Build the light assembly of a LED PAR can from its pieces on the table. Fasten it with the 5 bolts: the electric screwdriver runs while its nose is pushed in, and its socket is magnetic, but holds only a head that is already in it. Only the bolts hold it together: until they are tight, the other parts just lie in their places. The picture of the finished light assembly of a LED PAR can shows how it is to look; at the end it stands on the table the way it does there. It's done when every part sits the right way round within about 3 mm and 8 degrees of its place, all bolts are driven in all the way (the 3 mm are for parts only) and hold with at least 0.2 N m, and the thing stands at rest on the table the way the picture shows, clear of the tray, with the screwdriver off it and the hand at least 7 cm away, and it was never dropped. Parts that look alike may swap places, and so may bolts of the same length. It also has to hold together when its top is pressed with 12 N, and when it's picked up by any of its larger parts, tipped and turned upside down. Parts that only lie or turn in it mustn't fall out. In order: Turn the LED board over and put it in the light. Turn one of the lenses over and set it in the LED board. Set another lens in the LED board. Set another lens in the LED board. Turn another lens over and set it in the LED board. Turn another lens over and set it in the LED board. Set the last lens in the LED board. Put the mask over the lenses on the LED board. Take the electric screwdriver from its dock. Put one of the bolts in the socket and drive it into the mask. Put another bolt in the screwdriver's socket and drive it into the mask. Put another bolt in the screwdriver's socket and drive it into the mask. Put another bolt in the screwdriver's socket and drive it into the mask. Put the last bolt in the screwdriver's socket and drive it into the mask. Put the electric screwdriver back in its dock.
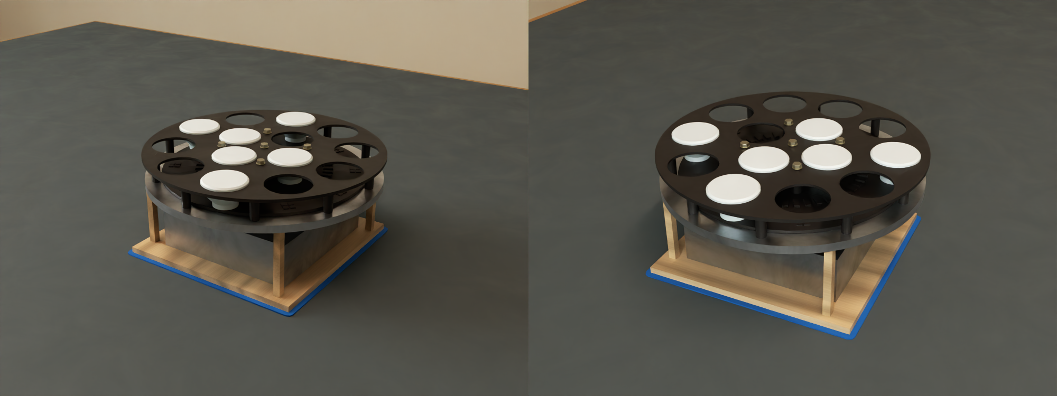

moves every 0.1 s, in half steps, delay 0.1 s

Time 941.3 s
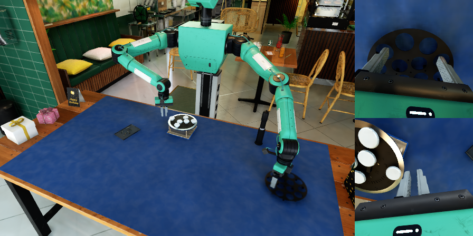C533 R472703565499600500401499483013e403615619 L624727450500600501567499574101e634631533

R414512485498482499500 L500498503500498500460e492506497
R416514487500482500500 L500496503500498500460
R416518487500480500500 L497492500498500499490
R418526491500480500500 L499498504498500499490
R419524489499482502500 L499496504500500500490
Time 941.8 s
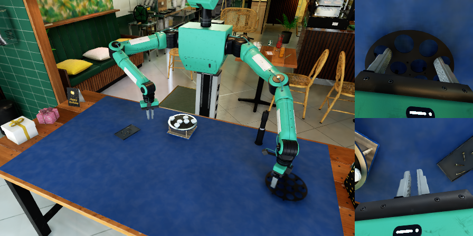C533 R450708560500600501406500466013e397614628 L624727450500600500567499574090e634631533

R421526490500482500500 L500496503500500500490
R421528490500482500500
R421532490500480500500
R422534489497480500500
R430538488497482500500
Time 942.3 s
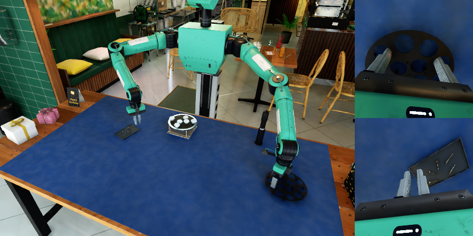C533 R429716557500600501413501450013e395618633 L624727449500600500567499574089e634631533

R439544490500484500500
R455538492500486500500
R471528498499490502500 L499496504
R486514499
hold
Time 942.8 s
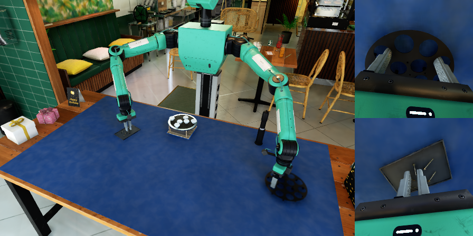C533 R416725555500600500420500440013e396622632 L624727450500600500567499574089e635631533

R500498503
hold
hold
hold
L500496503
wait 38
L499490504
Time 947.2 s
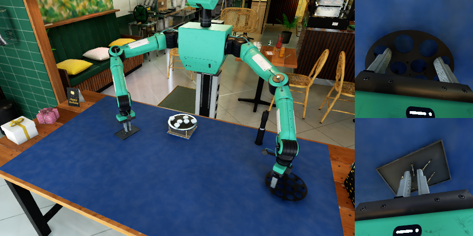C533 R416725555500600500420500440013e396622632 L624727450500600500567499574089e634631533

L498480506
L490464513500494500500
L481452521500486500500
L465444534500478500500
L450444547500472500500
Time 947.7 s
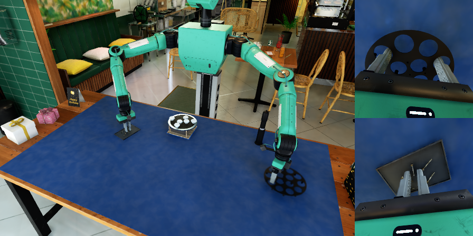C533 R416725555500600500420500440013e396622632 L620718453500600500560500580089e643623535

L438448555500466500500
L429456561502464501500
L427464562502464501500
L429468563500464500500
L429470566500464500500
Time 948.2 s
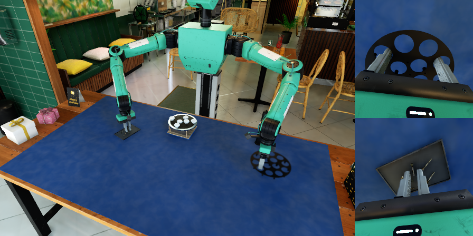C533 R416725555500600500420500440013e396622632 L602708468500600500531500595089e651614538

L426470567502464501500e497478498
L426474567502464501500
L426478567500464500500
L428482568500464500500
L425478568502464501500
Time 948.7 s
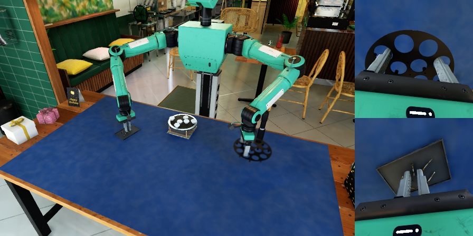C533 R416726555500600500420500440013e396622632 L583702486500600500498500600089e651609538

L422478568502464501500e472490483
Re501504496 L421480570500464500500
L424480567501464498500
L422478566500464500500
L425486568500464500500
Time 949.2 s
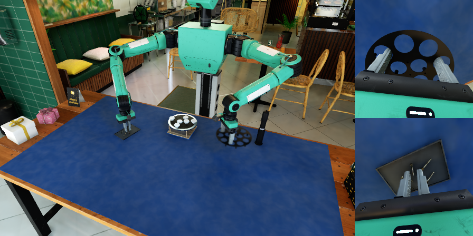C533 R416725555500600500420500440013e396622632 L562697503500600500466500594089e643606534

L425488568502464501500
L424490570502464501500
L422490568500464500500
L421492570500464500500
L419494569500464500500
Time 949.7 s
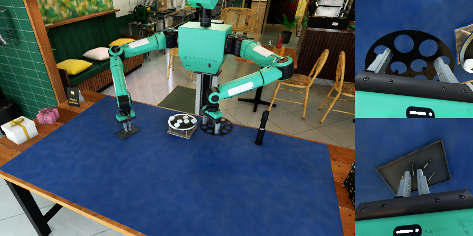C533 R416725555500600500420500440013e396622632 L541694521500600500437499577089e629608528

L422496568500464500500e423504482
L426496567500464500500
L429498566502464501500
L429504566502464501500
L428510565500464500500e414518495
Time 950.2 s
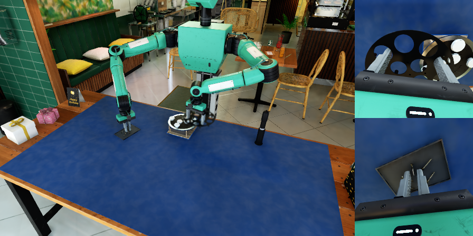C533 R416726555500600500420500440013e396621632 L521695538499600501415499552089e609610525

L428518565500464500500
L434530560500464500500
L445540553500466500500
L462536538500474500500
L478526524500484503500
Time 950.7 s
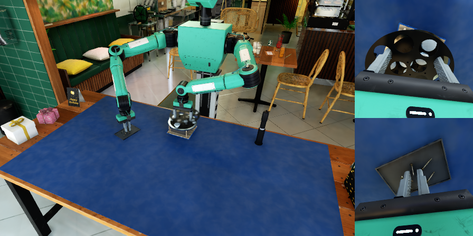C533 R416726555500600500420500440013e396621632 L505702551500600501404500526089e591616525

L491512511500492503500e483508502
hold
hold
L502496501
hold
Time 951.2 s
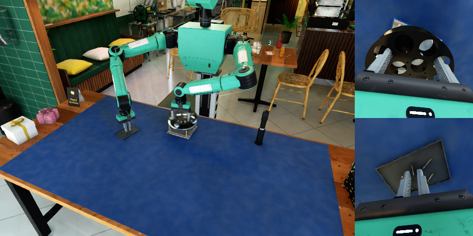C533 R416725555500600500420500440013e396622632 L503705553499600501402499521089e587619526

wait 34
L503500502
L504502501
L507508501
L507514501498502499500
L507518501
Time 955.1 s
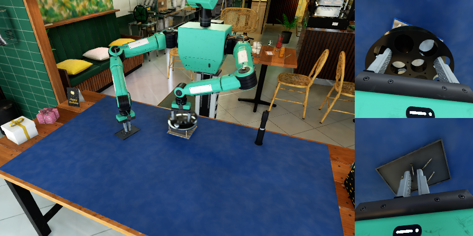C533 R416725555500600500420500440013e396622632 L504707553499600500402499522089e587620526

L506516499
L506514499
L503510500
L503506500
L502504501
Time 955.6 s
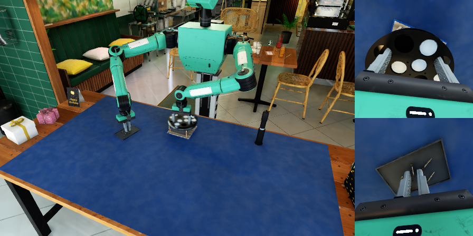C533 R416725555500600500420500440013e396622632 L504710553500600500402500522089e587622526

L503502502
L503504502
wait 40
L506502502
L505500504
L505498504
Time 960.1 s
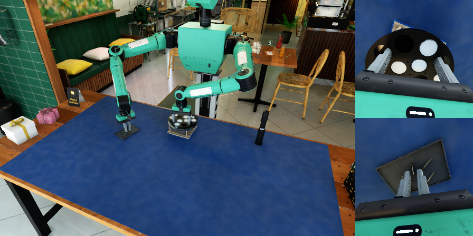C533 R416726555500600500420500440013e396622632 L504710553499600500402500522089e587622526

hold
hold
hold
L502502501
L502504501
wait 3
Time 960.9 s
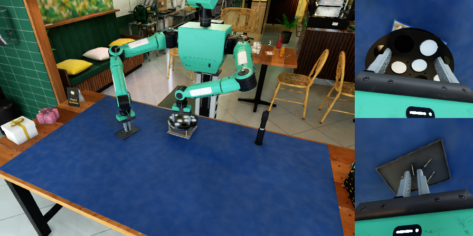C533 R416725555500600500420500440013e396622632 L504710553499600500402499522089e587622526

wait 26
L503504502
hold
hold
hold
hold
hold
hold
hold
hold
hold
hold
hold
hold
hold
hold
hold
L503498502
L504492501
L503478500500504500500
L500466500500508500500
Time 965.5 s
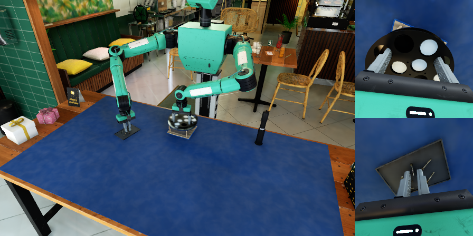C533 R416726555500600500420500440013e396622632 L505709553500600500403500523089e588621526

L495468503500518500500
L491476505500530500500
L485486509500544500500
L484494510500552500500
L486498514500556500500e476490504
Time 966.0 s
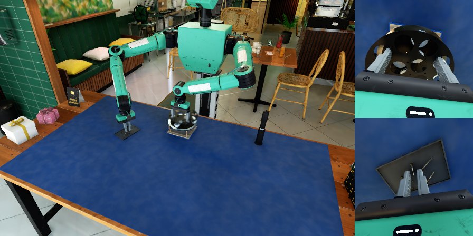C533 R416725555500600500420500440013e396622632 L501704555500600500415500552089e584618526

L488498516499556502500
L488498518500556503500
L491502518500556500500
L491500518500556500500
L494498521500556500500
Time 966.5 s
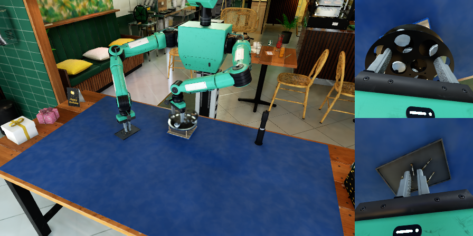C533 R416726555500600500420500440013e396621632 L498704559500600500452500588089e579616527

L497498520500556500500
L497498520500556500500
L499498520502556501500
L502498520502556501500e486490502
L505498522500556500500
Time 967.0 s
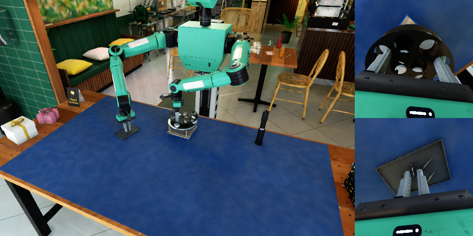C533 R416725555500600500420500440013e396622632 L497704564499600501502499600089e575614528

L505498522500556500500
L508496522500556500500
L512498520500556500500
R502498501500498500500 L513498518500556500500
R502498501 L513498518500556500500
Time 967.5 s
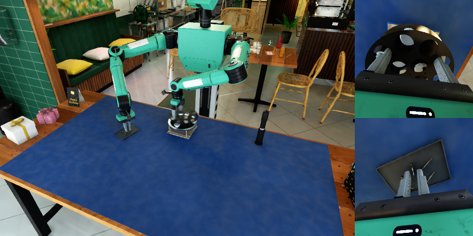C533 R416725555500600500420500440013e396622632 L498704569499600501547500588089e574612528

R502498501500500500500 L516498518500556500500
L518496517500556500500e497486500
Re505498494 L520498513500556500500
L518498512500556500500
L520498511500556500500
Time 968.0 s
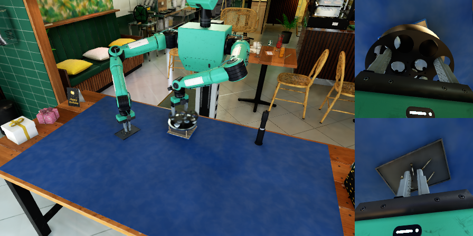C533 R416725555500600500420500440013e396621632 L502703573500600501588500548089e573608528

L524500509500556500500
L523498506500556500500
L523498506500556500500
L522498502500554500500
L521498499498550499500
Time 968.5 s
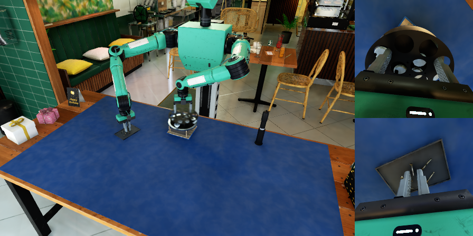C533 R416725555500600500420500440013e396622632 L508704574500600501600500498089e575605527

L517498498498538499500
L513498500500524500500
L507498501500512500500
hold
hold
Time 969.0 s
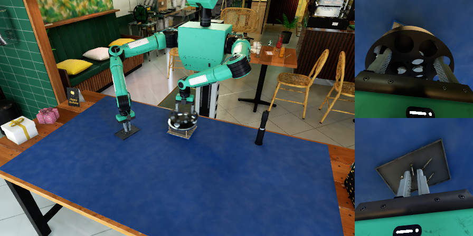C533 R416725555500600500420500440013e396622632 L510704574501600500597500478089e576604527

hold
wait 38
L503500502
L502504501
L502510501
L500518500
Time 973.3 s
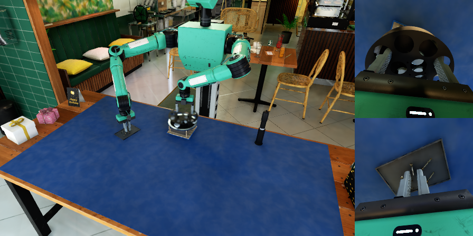C533 R416725555500600500420500440013e396622632 L510705574501600500598499478089e576605527

L500522500
L502520501
L502516501
L500512503
L500506503
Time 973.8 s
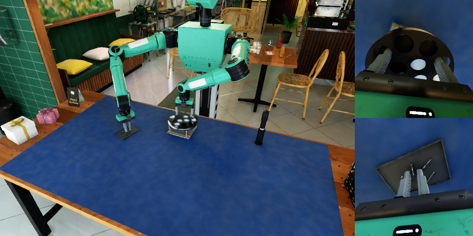C533 R416725555500600500420500440013e396622632 L509710574501600500598499478089e575609527

L502504501
L503502500
L503502500
hold
L503500500
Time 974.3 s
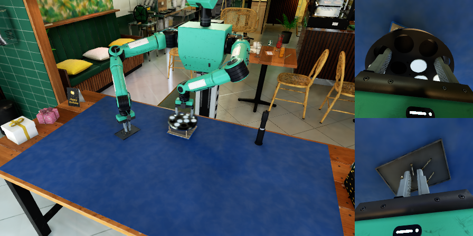C533 R416725555500600500420500440013e396622632 L509711574501600500598499478089e575609528

hold
hold
hold
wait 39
L500500503
hold
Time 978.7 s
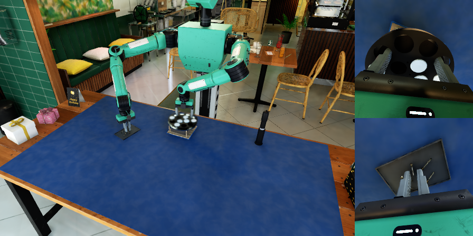C533 R416725555500600500420500440013e396622632 L509711574501600500598500478089e575609528

hold
hold
hold
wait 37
L502500501500500500514
L502500501500500500513
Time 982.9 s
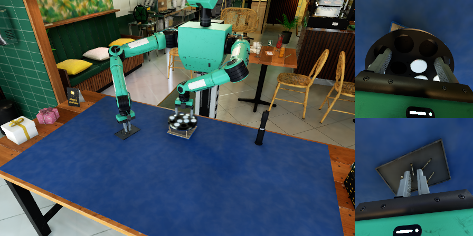C533 R416725555500600500420500440013e396622632 L509711574501600500598499478095e574610528

hold
hold
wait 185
L504496501
L504490501
L504480501500498500500
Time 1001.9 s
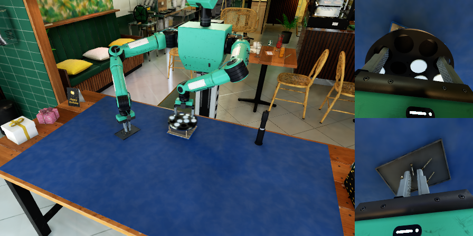C533 R416726555500600500420500440013e396622632 L509711574501600500598499478102e574609528

L512466497500492500500
L525452492500486500460e532464492
Re501504496 L545444482500476500460
L564444474500466500462e577458487
L579452471500460500500
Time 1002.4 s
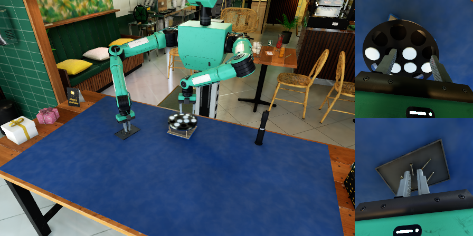C533 R416726555500600500420500440013e396622632 L518699571501600500600499495057e586601525

L586452466500458500500
L590464467500458500500
L589466466500458500500
L586468469500460500500e608476515
L586468469498460499500
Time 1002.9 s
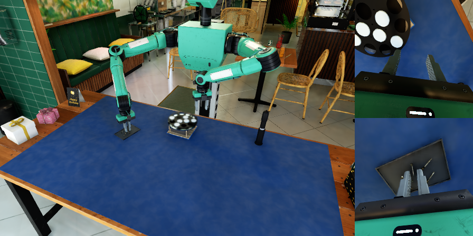C533 R416725555500600500420500440013e396621632 L538690562500600500595500530054e610595525

L587468467498458499500
L590468464500458500500
L590468464500458500500e619490549
L590468464501458498500
L591472466500460497500e621524566
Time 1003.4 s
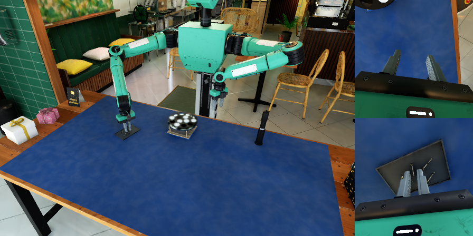C533 R416725555500600500420500440013e396622632 L564681552500600500575500567054e649590538

L593474467498460499500
L595476468498458499500
L590474467500458500500
L590474467500460500500
L591474466498460499500
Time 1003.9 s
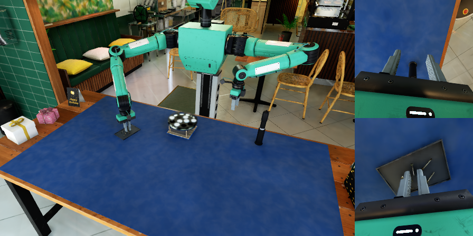C533 R416725555500600500420500440013e396622632 L588674543499600500545500589054e678599561

L590474464500458497500
L590476464500458497500
L590478461498458499500
L587482465500460500500
L582488468500462500500
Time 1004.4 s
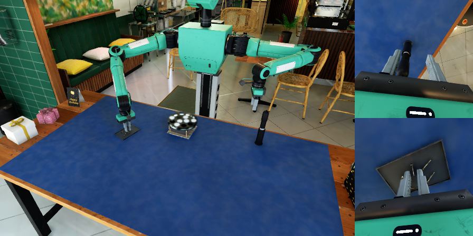C533 R416725555500600500420500440013e396622632 L612668533499600500508500600054e692608583

L574494472498466499500
L557498479500474497500
L536498487500484497500
L517498495
hold
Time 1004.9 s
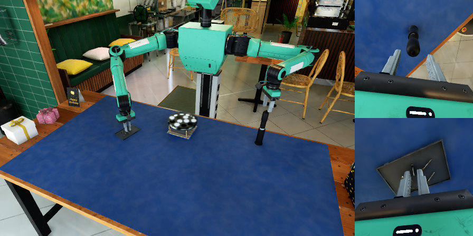C533 R416725555500600500420500440013e396622632 L625668528500600500488500599054e695612591

L499496502500500500500
hold
hold
L500498503
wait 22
L499504502
L499516502
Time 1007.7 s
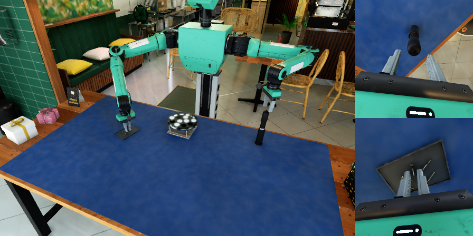C533 R416725555500600500420500440013e396622632 L625668528500600500487500599054e695612591

L499530502
L499542502
L499550502
L502554501
L502552501
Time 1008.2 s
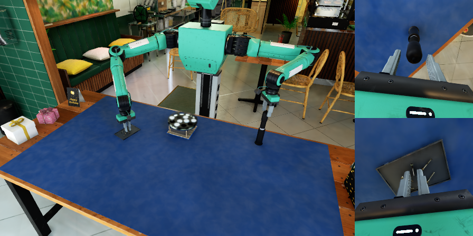C533 R416725555500600500420500440013e396622632 L625677528500600500488500599054e694611590

L500542503
L499530504497500500500
L500518503
L500508503
hold
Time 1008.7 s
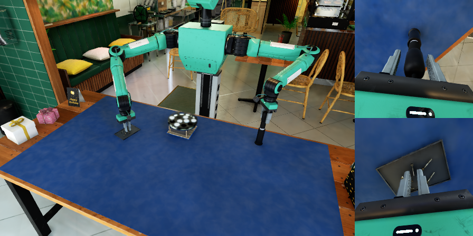C533 R416725555500600500420500440013e396622632 L625688528500600499487501599054e694610588

hold
L499498502500500500460
L499498502500500500460
L500498503500500500460
L500498503500500500465
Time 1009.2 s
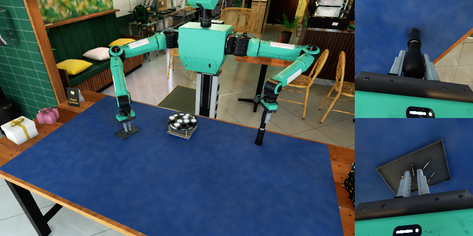C533 R416725555500600500420500440013e396622632 L625688528500600500488500599035e694610588

hold
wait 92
L500492500
L502486501
L500472503
L499454504
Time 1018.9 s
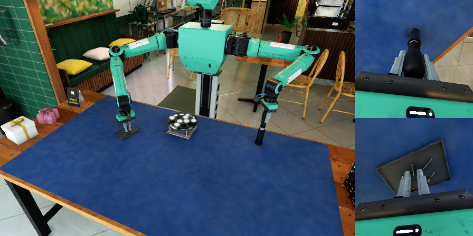C533 R416725554500600500420500440013e396622632 L626685528500600500487500599035e694610589

L498442503
L496438502
L497438500
L499440502
L500438503
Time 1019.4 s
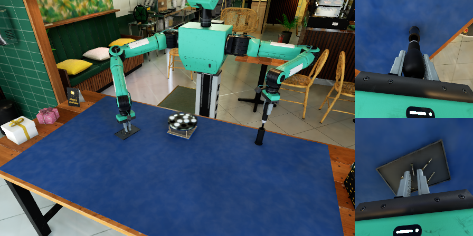C533 R416725555500600500420500440013e396622632 L625670528500600500487500599035e695611590

L499434504
L493436505
L488440503
L468448502500498500500
L442458505500496500500
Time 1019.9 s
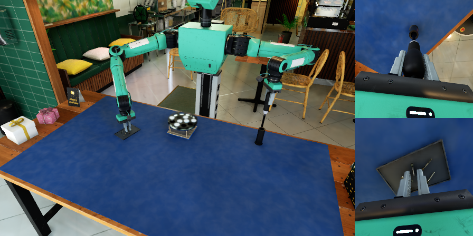C533 R416725555500600500420500440013e396622632 L622655528500600500487500599035e694609588

L420468508500496500500
L404474508500496500500e458454421
L396480509500496500500
L393484512500496500500e440444411
L392490514499494502500
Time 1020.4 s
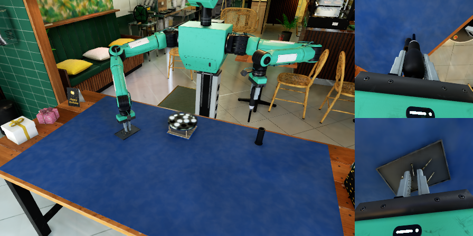C533 R416725555500600500420500440013e396621632 L600650529500600500483500599035e686601572

L392488511499494502500e424448416
L390490512500496500500
L392490514500496500500
L392492514499494502500e405460430
L395492513499494502500
